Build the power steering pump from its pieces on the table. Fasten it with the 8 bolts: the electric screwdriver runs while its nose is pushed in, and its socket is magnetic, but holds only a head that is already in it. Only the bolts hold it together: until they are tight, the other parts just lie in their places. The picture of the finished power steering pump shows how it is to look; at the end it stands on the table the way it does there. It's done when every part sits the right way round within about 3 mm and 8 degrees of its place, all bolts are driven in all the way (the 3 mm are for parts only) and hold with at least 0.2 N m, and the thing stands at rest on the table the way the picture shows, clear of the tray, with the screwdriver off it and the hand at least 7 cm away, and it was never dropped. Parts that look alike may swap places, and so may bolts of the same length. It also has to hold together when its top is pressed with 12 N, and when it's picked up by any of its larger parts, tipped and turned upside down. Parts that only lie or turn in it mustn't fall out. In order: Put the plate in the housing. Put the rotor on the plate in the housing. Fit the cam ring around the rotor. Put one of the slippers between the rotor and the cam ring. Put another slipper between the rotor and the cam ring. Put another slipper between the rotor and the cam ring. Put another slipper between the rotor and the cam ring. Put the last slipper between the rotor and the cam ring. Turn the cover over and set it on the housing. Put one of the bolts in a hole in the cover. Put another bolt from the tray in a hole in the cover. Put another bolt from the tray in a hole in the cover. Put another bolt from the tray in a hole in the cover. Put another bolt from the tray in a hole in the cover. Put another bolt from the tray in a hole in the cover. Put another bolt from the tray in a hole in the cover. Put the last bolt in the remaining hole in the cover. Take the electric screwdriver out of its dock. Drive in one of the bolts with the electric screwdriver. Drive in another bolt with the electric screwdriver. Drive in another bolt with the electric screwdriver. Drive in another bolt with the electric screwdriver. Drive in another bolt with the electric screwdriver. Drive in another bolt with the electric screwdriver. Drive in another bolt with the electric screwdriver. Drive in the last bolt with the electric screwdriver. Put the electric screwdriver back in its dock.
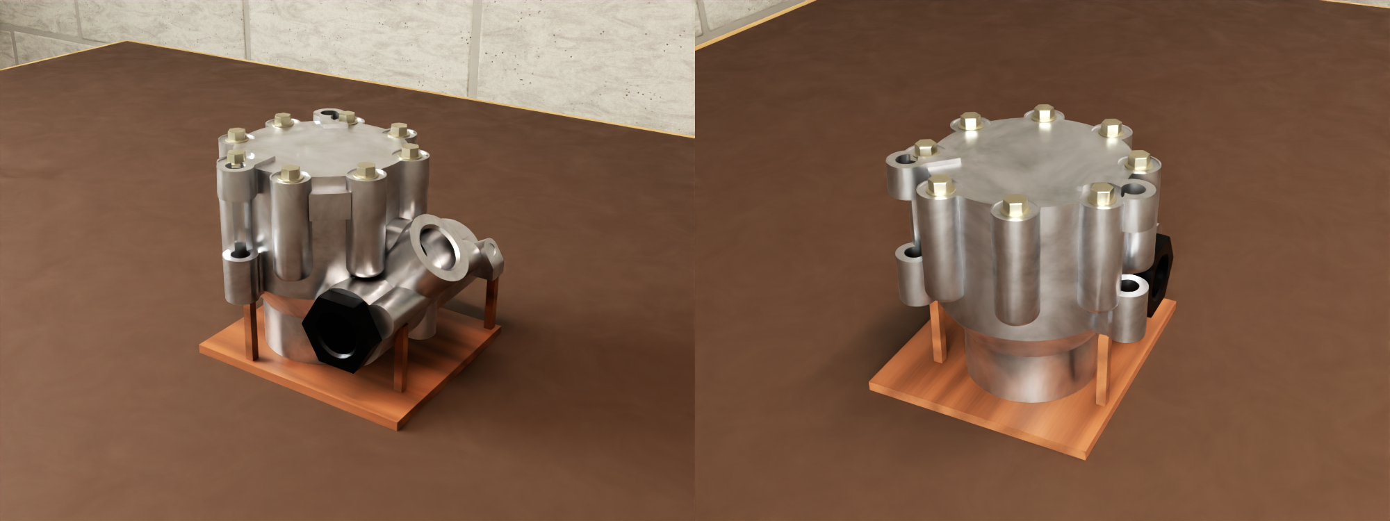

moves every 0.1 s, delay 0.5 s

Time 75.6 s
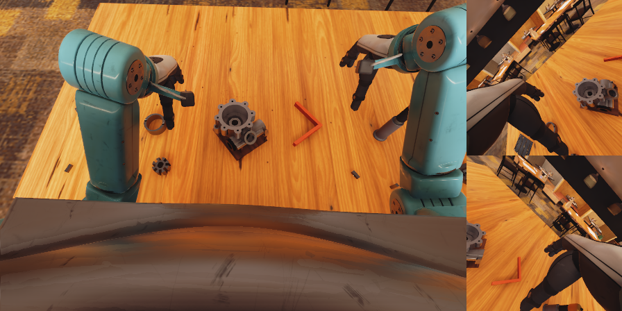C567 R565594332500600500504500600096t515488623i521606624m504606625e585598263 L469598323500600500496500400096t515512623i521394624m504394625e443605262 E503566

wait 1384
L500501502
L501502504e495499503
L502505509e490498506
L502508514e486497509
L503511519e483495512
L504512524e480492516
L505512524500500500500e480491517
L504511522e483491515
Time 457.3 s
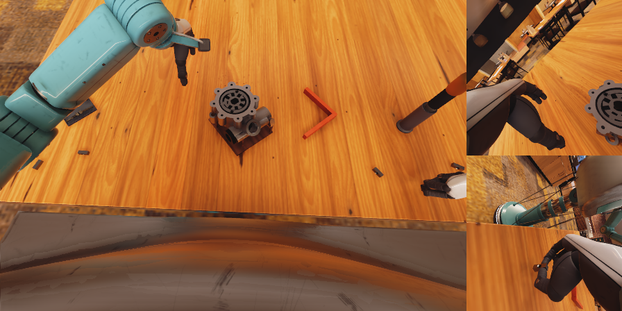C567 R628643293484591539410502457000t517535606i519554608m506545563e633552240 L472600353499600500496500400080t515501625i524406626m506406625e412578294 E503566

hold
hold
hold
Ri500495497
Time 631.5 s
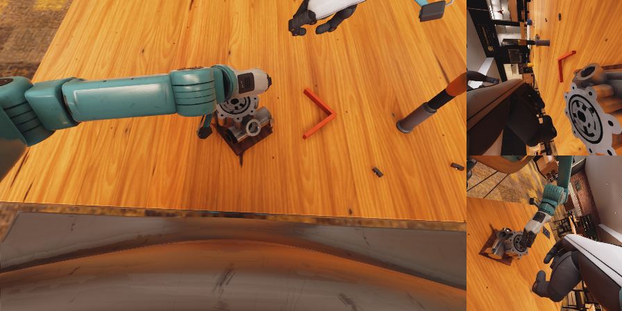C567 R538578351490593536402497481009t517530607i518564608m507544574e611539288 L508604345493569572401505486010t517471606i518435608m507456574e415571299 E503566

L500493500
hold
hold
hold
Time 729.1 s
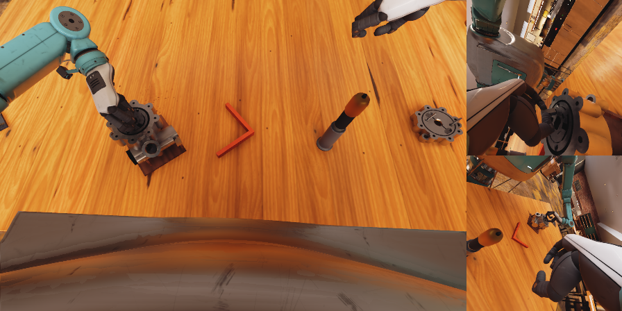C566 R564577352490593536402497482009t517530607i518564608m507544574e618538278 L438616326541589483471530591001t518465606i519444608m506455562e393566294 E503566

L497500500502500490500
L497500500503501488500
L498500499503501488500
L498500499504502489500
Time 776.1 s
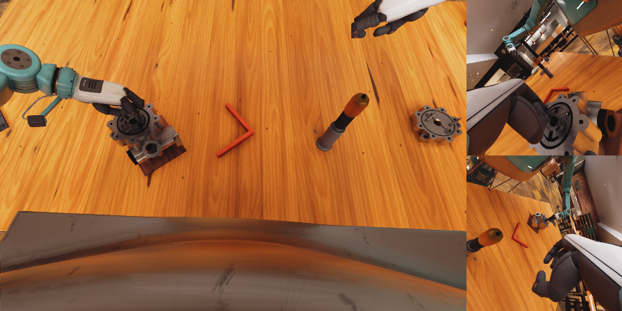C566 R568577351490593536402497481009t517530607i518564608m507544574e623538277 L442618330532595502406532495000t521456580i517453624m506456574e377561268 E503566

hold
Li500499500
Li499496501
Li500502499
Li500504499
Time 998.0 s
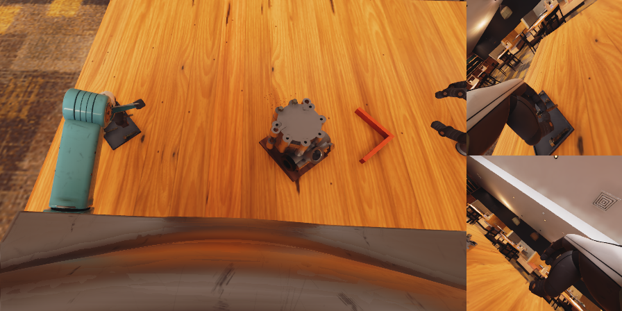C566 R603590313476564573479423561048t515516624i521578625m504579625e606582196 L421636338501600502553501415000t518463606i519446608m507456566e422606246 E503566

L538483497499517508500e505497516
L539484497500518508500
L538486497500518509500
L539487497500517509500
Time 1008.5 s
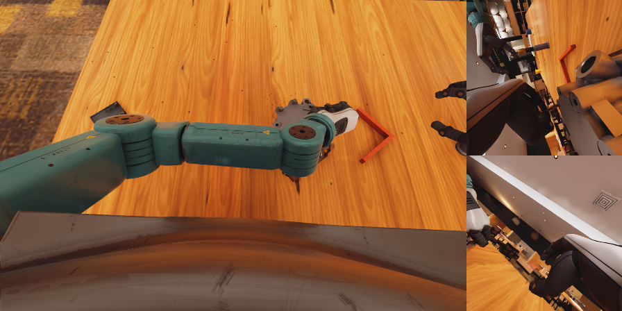C566 R603590313476564573479423561048t515516624i521578625m504579625e606582196 L554608328502551586400507499000t518463606i520447608m507456566e457583291 E503566

L500500499505500500500
L500500497508500500500
L500500496510500500500
L500501496511500499500
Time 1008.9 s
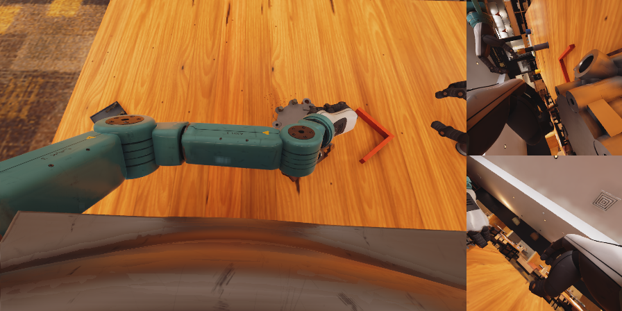C566 R603590313476564573479423561048t515516624i521578625m504579625e606582196 L554608329502551586400507499000t518463606i520446608m507456566e457583291 E503566

L500501496511500499500
L500502497510500500500e500511488
L500501498508500500500
L500501498506500500500
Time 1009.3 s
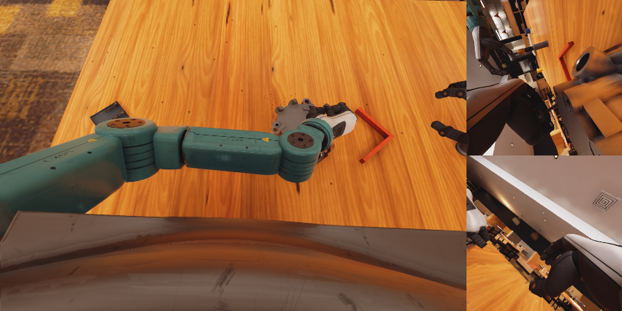C566 R603590313476564573479423561048t515516624i521578625m504579625e606582196 L554608328502543590400507499000t518463606i520446608m507456566e457584290 E503566

L500501499504500500500
hold
L500500500
hold
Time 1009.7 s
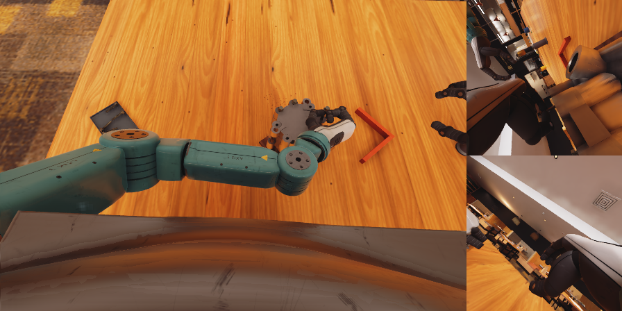C566 R603590313476564573479423561048t515516624i521578625m504579625e606582196 L554608327502529596400507500000t518463606i520447608m507456566e457588286 E503566

hold
hold
hold
hold
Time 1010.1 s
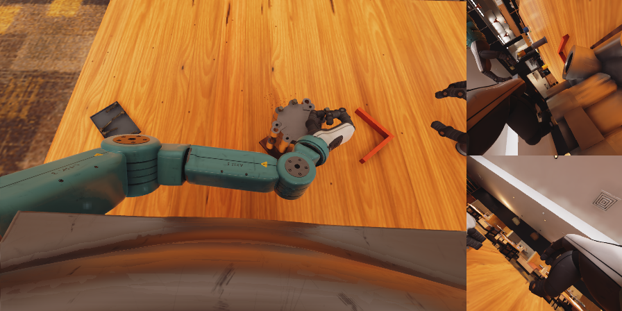C566 R603590313476564573479423561048t515516624i521578625m504579625e606582196 L554608327502525597400507501000t518463606i520447608m507456566e457589285 E503566

hold
hold
hold
hold
Li500503498
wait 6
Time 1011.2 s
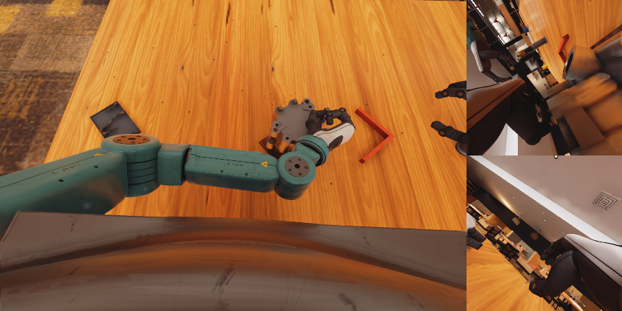C566 R603590313476564573479423561048t515516624i521578625m504579625e606582196 L554608327502525597400507501000t518463606i519447608m507456566e457589285 E503566

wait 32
Lt501494497i501506497
L500501499t502489494i502510494
L500503499t502486492i503513492m500499499
L500505500t502486492m500499498
L500505500t502486492i503513492
L501504499m500500498e500505494
L501503499t501493496i502507496m500500499
L500501500t500500499i500500499m500500501
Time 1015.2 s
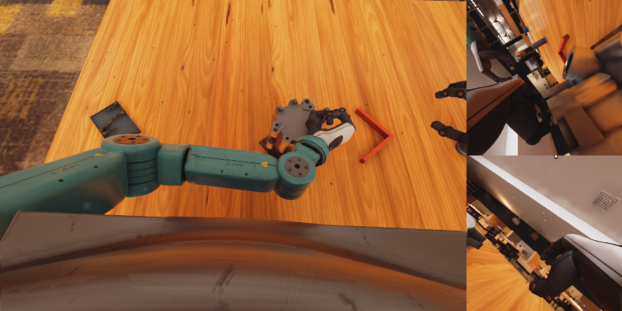C566 R603590313476564573479423561048t515516624i521578625m504579625e606582196 L554608327502525597400507501000t518462606i519447607m507456566e457589285 E503566

Lt500501500i499499500
Lt500502500i497499499
Lt500502500i499498500
Lt500503500i499497500
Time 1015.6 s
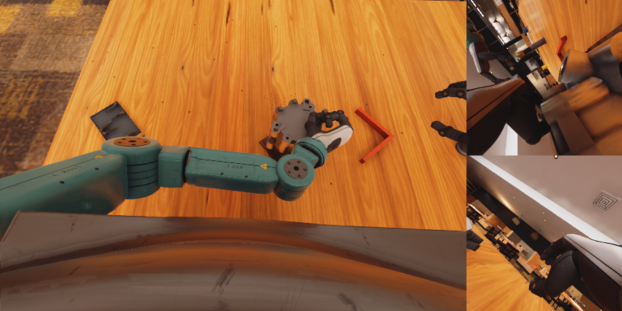C566 R603590313476564573479423561048t515516624i521578625m504579625e606582196 L554610326502525597400507501000t519462606i519448608m507455564e457590283 E503566

Lt499508500i498489500m500501504
Lt499507500i499491500m500501506
Lt499504500m499500506
Lt499500500m499500505
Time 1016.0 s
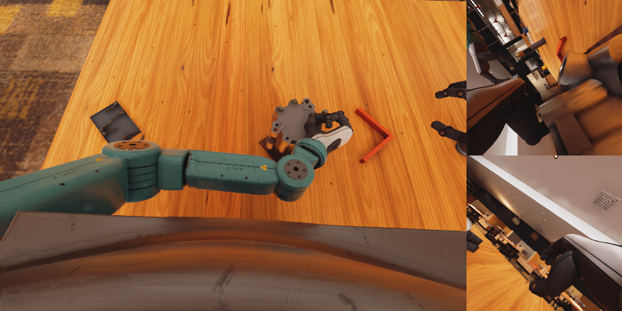C566 R603590313476564573479423561048t515516624i521578625m504579625e606582196 L554610326502525597400507501000t519463606i519447608m507455565e457591283 E503566

Lt500499500m500500504
Lm500500502
Lm500500502
hold
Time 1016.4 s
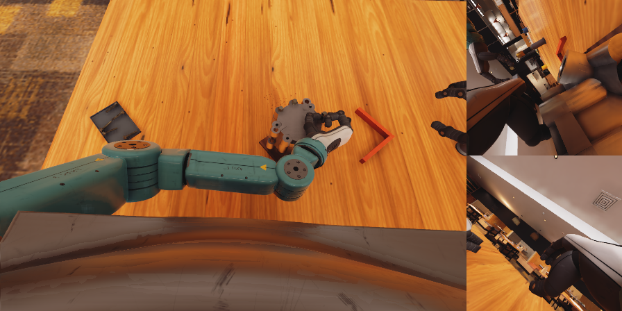C566 R603590313476564573479423561048t515516624i521578625m504579625e606582196 L554610326502525597400507501008t518470606i518438608m507456568e457591283 E503566

hold
hold
hold
hold
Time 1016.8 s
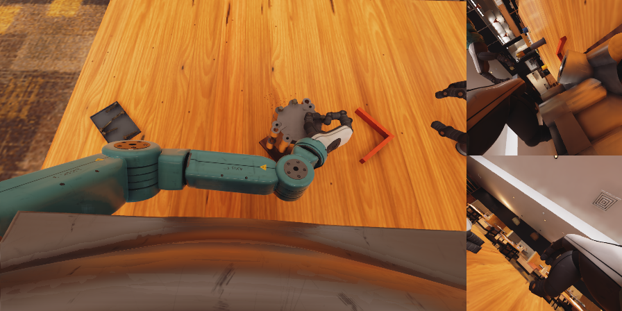C566 R603590313476564573479423561048t515516624i521578625m504579625e606582196 L554610326502525597400507501009t518470606i518436608m506456573e457591283 E503566

hold
hold
hold
hold
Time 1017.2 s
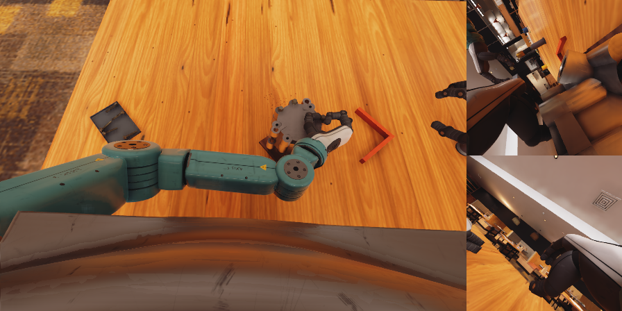C566 R603590313476564573479423561048t515516624i521578625m504579625e606582196 L554610326502525597400507501009t518470606i518436608m506456574e457591283 E503566

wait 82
R500498500 L500498500
R500496500 L500495500
R500492500 L500488500
R500489500 L500480500
R500488500 L500471500
R500488500 L500464500
R500490500 L500458500
R500493500 L501455500e506485514
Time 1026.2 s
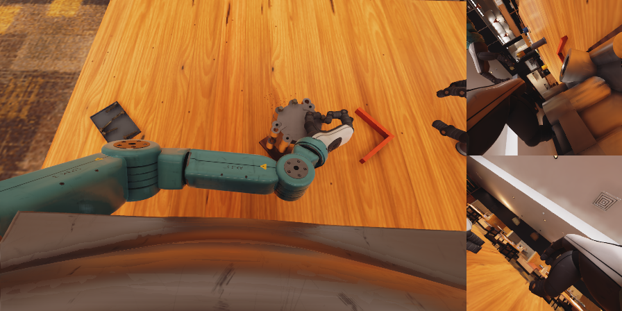C566 R603589313476564573479423561048t515516624i521578625m504579625e606581195 L554609326502525597400507501009t518470606i518436608m506456574e457590283 E503566

R500496500 L501459500e507479519
L500466501e506477519
L500475500e504481515
L500483500e503486510
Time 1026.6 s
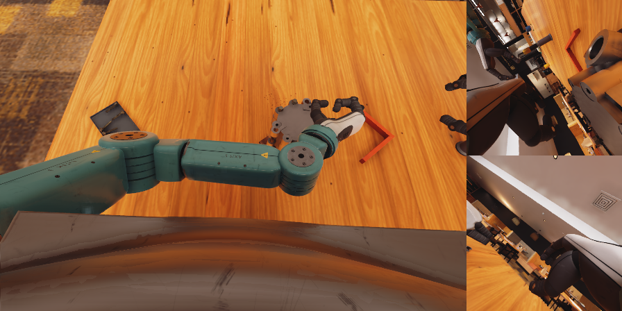C566 R603584313476564573479423561048t515516624i521578625m504579625e608579195 L554596326502525597400507501009t518470606i518436608m506456574e457588286 E503566

L500492500
L500497500
hold
hold
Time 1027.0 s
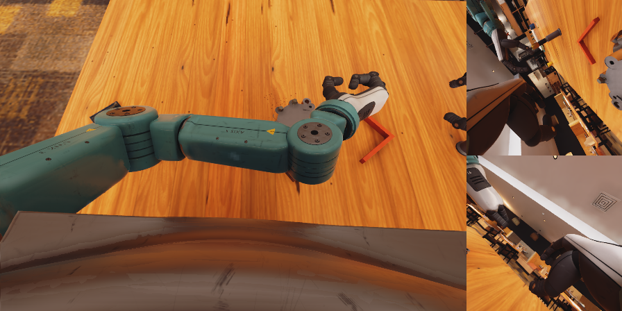C566 R603583313476564573479423561048t515516624i521578625m504579625e609577195 L554580326502525597400507501009t518470606i518436608m506456574e459580293 E503566

hold
hold
hold
hold
hold
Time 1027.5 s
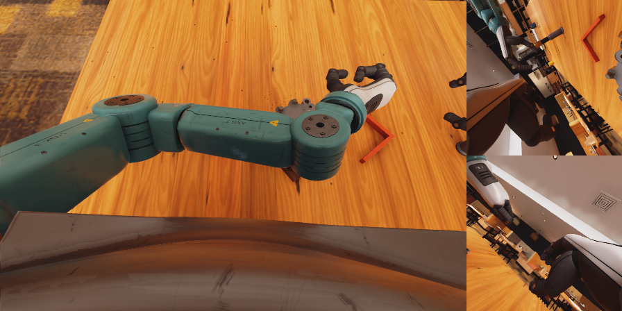C566 R603583313476564573479423561048t515516624i521578625m504579625e609577195 L554576326502525597400507500009t518470606i518436608m506456574e460576296 E503566

hold
R500502500e496507501 L500502500e501506497
R500509501e486525506 L500508500e502521491
R500517501e478542510 L500517501499500500500e503537486
R500524501499500500500e476549512 L500524501e504546485
R500528501e478549513 L500529501e505550486
R500530500e480548512 L500530500e506551487
R500530500e483545511 L500529500e507551488
R500527500e487541510 L500526500e508548490
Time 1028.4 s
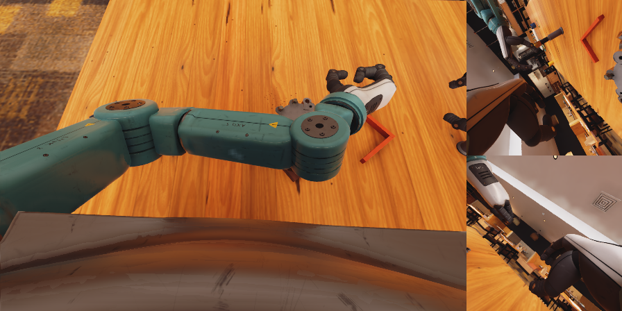C566 R603584313476564573479423561048t515516624i521578625m504579625e607581196 L554577326502525597400507500009t518470606i518436608m506456574e460580294 E503566

R500521500e491535508 L500520500e509542491
R500513499e494527507 L500512499e509533492
L500504499501500500500e507521492
R500500499501500500500
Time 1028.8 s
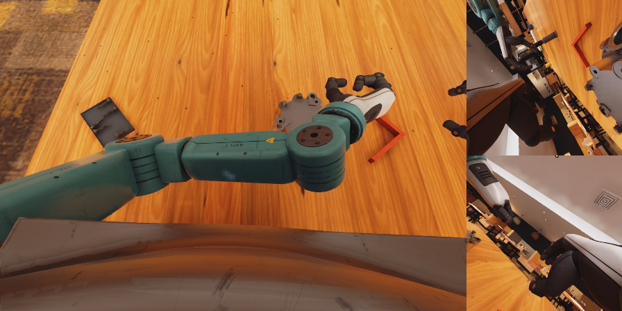C566 R604585313477565572479424562048t515516624i521578625m504579625e597590200 L555579326503526597400507501009t518470606i518436608m506456574e462588287 E503566

L500499499
hold
R500501501
hold
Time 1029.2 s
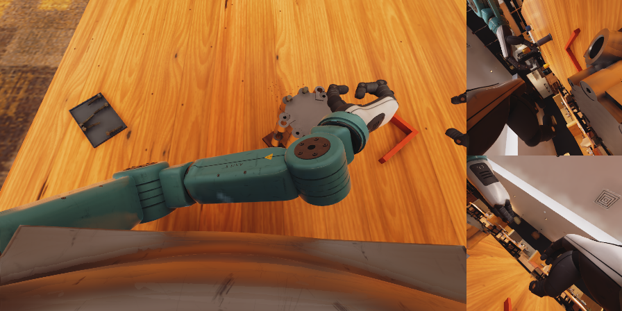C566 R604587307476565572479424561048t515516624i521578625m504579625e593597198 L555581320502526597400507500009t518470606i518436608m506456574e465597275 E503566

hold
hold
hold
B500502500
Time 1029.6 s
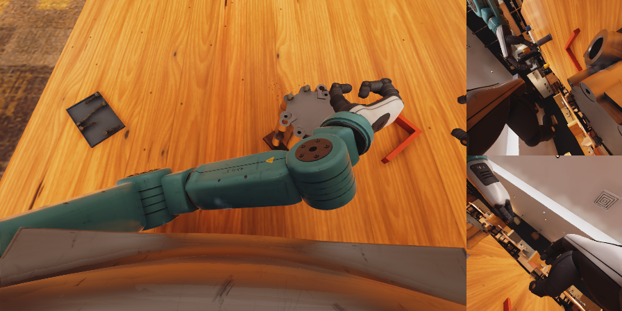C566 R603584304477564573479423561048t515516624i521578625m504579625e590595197 L554577318503525597400507501009t518470606i518436608m506456574e465596272 E503566

B500512500
L499500500 B500527500
B500542500
B500552500
B500556500
B500555499
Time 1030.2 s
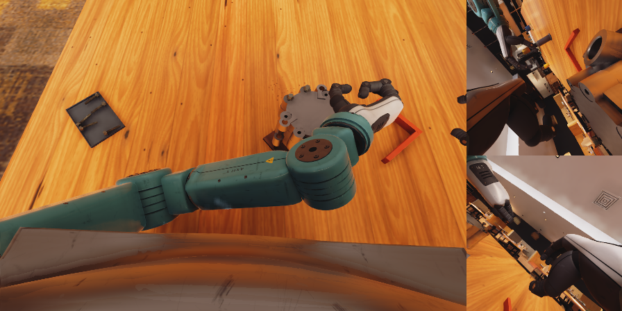C566 R603584304476564573480423561048t515516624i521578625m504579625e590595197 L554577318503525597400507501009t518470606i518436608m506456574e464596272 E503566

B500550499
B500540500
B500526500
B500510500
